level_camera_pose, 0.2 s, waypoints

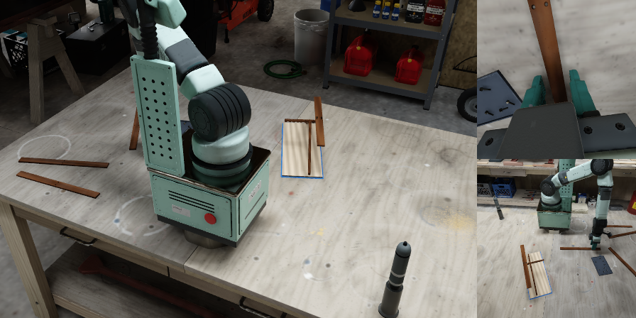R -251 968 1420, 0 100 0, -38 0 -93, 37. Camera 1003, -1 58 81, 100 1 0
R437742605500600500462500407037

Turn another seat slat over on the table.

R429744609500600500462500407037
